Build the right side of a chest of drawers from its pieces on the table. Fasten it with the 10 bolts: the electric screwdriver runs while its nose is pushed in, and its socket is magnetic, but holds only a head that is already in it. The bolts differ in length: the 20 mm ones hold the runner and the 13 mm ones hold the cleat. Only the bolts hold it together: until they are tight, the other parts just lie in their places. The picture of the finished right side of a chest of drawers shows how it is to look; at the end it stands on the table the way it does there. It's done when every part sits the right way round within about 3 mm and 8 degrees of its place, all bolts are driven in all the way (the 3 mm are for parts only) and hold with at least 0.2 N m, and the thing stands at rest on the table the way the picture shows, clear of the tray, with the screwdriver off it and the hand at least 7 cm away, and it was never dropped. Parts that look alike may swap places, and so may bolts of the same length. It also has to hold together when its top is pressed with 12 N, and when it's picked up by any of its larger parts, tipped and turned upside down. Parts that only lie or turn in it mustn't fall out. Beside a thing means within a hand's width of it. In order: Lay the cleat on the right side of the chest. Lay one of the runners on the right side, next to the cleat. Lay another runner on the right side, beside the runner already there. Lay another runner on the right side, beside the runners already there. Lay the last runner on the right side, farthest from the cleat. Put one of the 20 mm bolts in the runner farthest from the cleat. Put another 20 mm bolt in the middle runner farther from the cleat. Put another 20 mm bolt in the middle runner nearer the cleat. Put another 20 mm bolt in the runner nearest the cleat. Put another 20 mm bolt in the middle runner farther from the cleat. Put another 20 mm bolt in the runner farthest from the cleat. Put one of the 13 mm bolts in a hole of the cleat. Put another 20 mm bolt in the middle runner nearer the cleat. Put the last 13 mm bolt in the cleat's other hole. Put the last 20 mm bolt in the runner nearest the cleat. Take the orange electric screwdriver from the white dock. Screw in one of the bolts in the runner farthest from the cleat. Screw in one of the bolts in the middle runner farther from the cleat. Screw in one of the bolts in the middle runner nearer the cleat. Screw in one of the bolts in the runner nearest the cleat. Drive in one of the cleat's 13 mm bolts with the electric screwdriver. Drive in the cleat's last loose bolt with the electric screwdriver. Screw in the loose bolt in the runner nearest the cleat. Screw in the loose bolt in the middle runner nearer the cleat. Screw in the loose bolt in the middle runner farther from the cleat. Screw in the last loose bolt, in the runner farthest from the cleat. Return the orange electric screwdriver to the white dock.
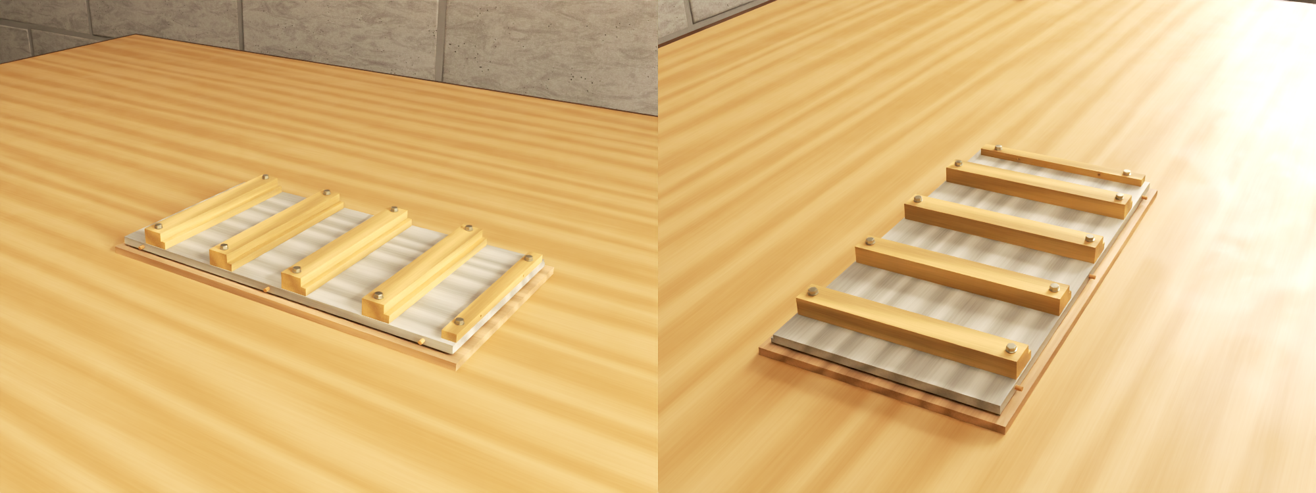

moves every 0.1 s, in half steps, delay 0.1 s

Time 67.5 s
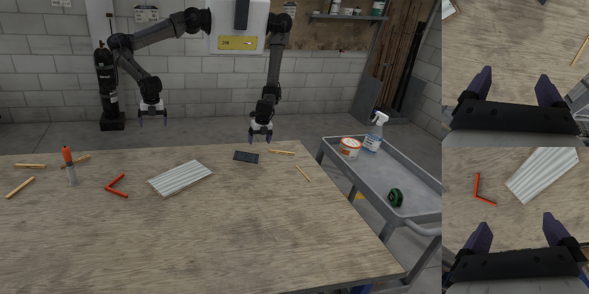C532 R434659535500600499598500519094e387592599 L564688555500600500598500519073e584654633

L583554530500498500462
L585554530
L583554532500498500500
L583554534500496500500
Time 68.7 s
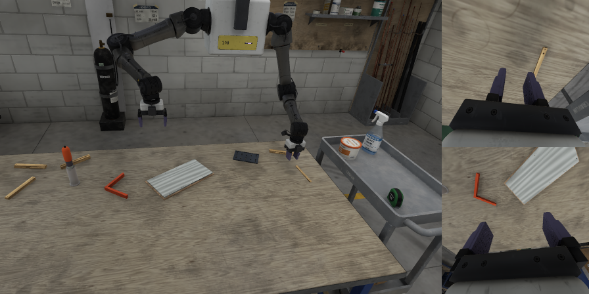C532 R434659535500600499598500519094e387592599 L616723575500600500596500529035e609654652

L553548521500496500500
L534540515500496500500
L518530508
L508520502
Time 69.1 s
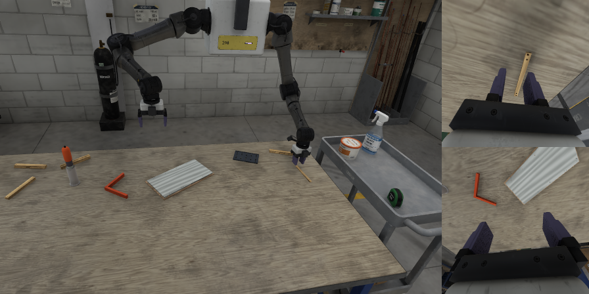C532 R434659535500600499598500519094e387592599 L625732578499600500595501532035e611653652

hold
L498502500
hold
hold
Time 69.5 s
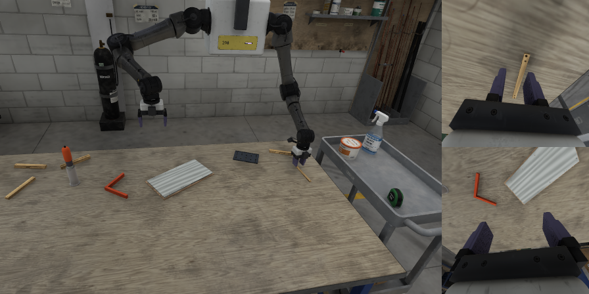C532 R434659535500600499598500519094e387592599 L625734578500600500595500532035e611653651

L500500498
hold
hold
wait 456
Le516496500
